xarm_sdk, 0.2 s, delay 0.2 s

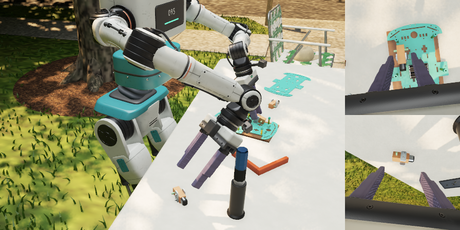R 420 -390 87, -39 -51 -76, 80 -61 0, 85. L 462 110 51, 37 -1 -93, -2 -100 0, 41. Base. Camera 742 -1046 658, -44 77 -47, 87 49 -1
right.set_servo_cartesian([420.2, -390.1, 87.2, 179.9, 40.2, 52.6])
right.set_gripper_position(563)
left.set_servo_cartesian([462.1, 109.6, 50.8, 180.0, -21.8, -1.0])
left.set_gripper_position(275)
base.move(0.0, 0.0, 0.0)

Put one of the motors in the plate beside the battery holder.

right.set_servo_cartesian([420.2, -389.7, 87.3, 179.9, 40.2, 52.6])
right.set_gripper_position(566)
left.set_servo_cartesian([455.7, 109.9, 90.8, 180.0, -21.7, -1.0])
base.move(-0.1, 0.1, 0.0)
